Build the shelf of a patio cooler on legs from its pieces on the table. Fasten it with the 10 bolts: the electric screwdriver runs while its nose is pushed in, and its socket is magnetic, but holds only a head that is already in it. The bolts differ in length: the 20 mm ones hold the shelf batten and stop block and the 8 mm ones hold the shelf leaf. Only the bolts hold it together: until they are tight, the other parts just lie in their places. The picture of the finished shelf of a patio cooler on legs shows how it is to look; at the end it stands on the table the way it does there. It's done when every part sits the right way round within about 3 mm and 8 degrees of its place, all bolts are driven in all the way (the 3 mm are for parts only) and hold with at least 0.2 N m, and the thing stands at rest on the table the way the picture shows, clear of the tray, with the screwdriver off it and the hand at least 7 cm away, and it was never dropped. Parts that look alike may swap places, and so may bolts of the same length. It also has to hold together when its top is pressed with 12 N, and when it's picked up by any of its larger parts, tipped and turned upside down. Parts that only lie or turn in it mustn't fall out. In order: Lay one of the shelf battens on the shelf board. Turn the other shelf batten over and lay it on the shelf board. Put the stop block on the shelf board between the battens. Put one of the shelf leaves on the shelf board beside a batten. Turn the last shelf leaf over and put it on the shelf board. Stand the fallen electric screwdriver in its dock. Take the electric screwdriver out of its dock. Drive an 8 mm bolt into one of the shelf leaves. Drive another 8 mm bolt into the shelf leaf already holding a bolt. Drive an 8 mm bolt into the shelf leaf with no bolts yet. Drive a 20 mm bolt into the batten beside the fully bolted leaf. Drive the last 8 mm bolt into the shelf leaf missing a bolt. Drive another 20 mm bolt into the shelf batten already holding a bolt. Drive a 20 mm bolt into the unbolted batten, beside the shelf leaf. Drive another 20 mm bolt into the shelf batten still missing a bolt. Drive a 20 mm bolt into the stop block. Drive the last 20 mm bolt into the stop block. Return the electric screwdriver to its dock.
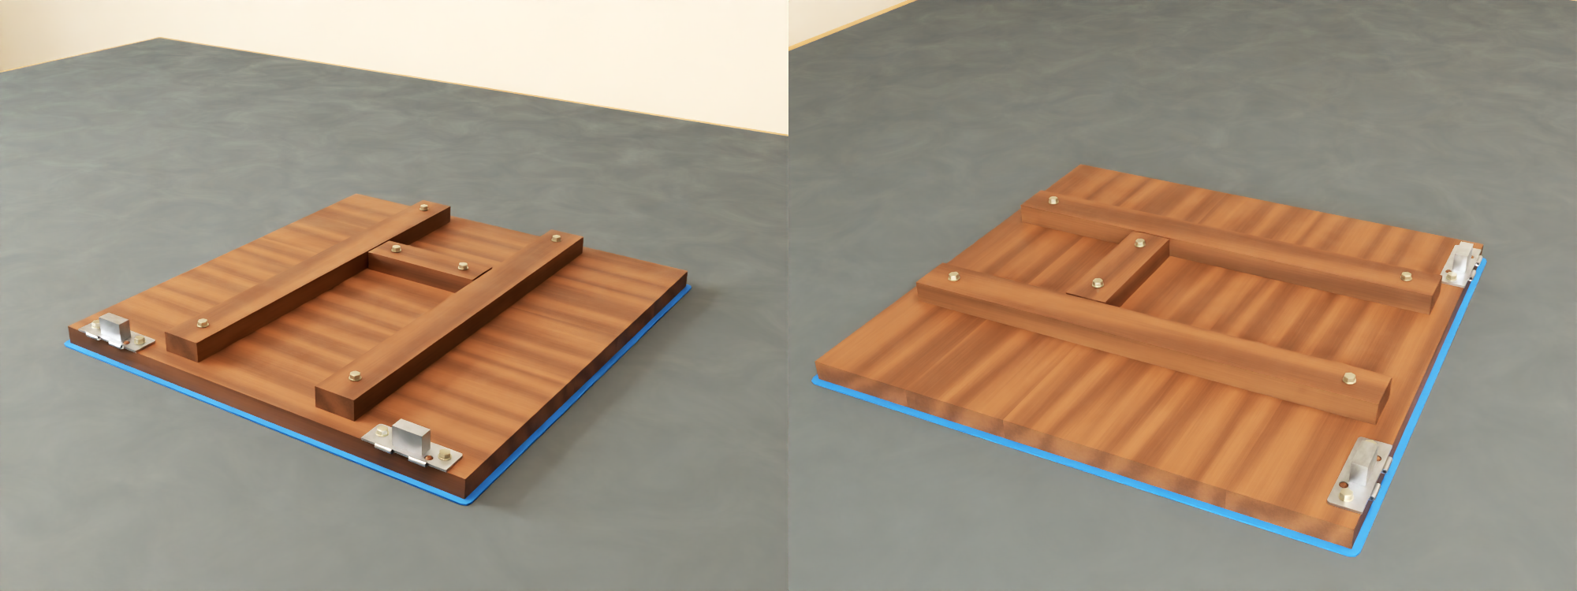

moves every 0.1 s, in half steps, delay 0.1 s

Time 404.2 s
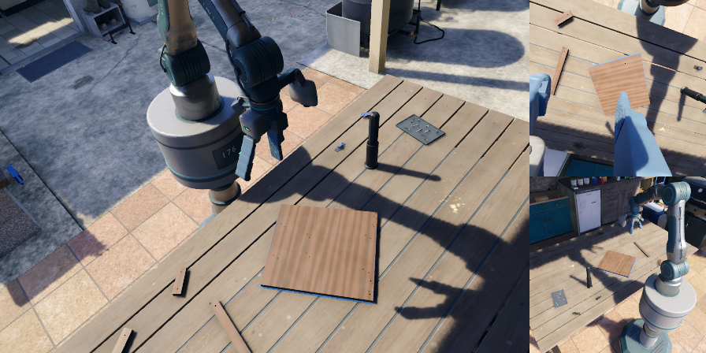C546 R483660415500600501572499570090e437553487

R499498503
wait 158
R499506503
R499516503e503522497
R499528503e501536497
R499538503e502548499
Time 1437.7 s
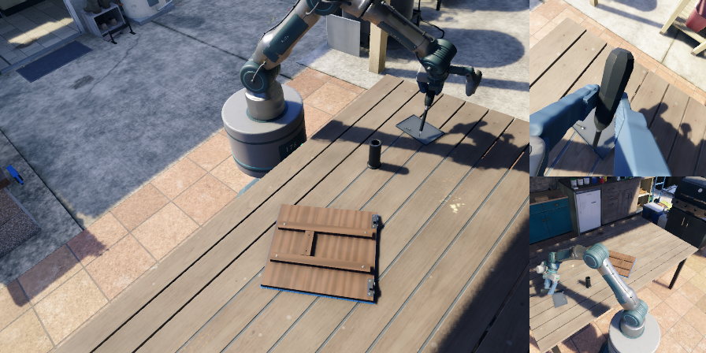C546 R621719539525584548588500453029e528620544

hold
hold
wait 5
R496492499
R491476492
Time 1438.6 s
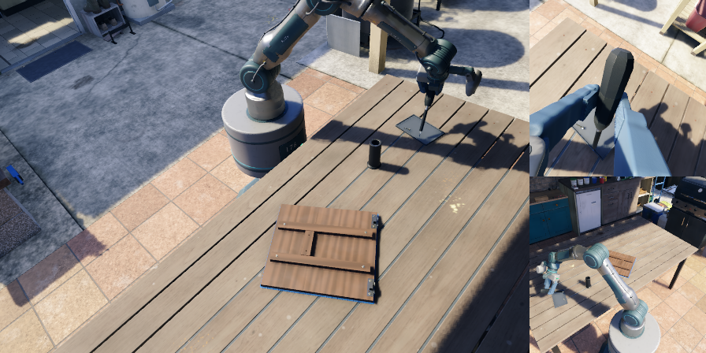C546 R621719539525584548588500453029e528620544

R487458481502502499500
R482450453504508499500
R479456427506512500500
R475468407510516499500
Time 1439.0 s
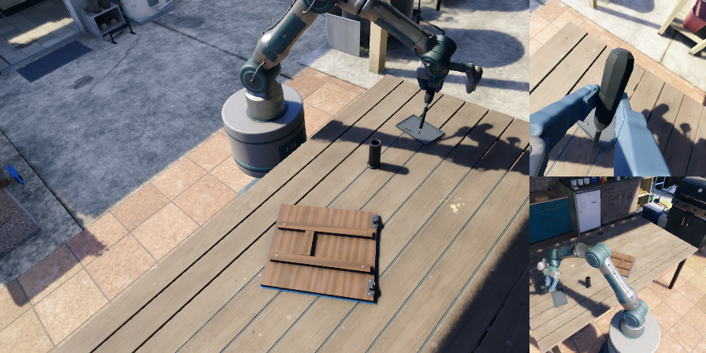C546 R619713534527583549587500451029e525618542

R472480400512518498500
R469488396511518496500
R466488395511518494500
R463488398511518494500
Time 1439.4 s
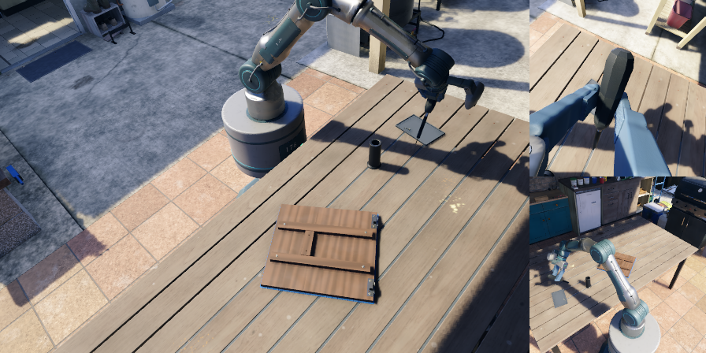C546 R614709514534579551581503441029e521620533

R460488402511518494500
R459490404509518495500
R455492405509518495500
R452490409508518493500
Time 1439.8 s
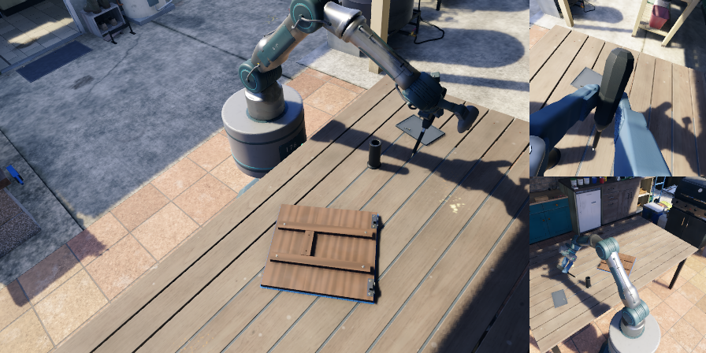C546 R607707493544573552573505431029e516623522

R446488411508518493500
R443486414508518493500
R441486414508518491500
R439488415508518491500
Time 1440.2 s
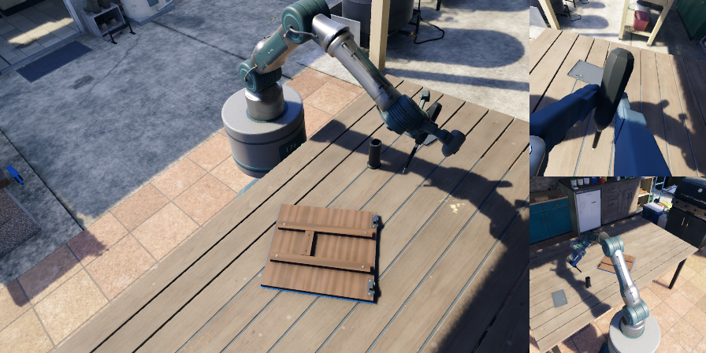C546 R596705473554567550563506423029e509625513

R435492414508516491500
R432492418508516491500
R431492422505518490500
R427492428505518490500
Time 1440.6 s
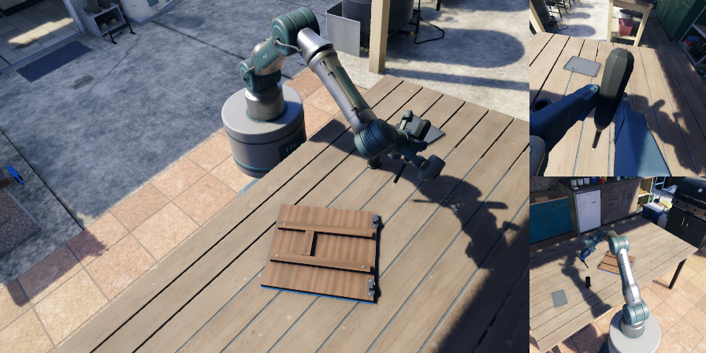C546 R583704455565560547554507416029e501628504

R423492429505516490500
R421492428503516490500
R421492430503516490500
R419490435502516489500
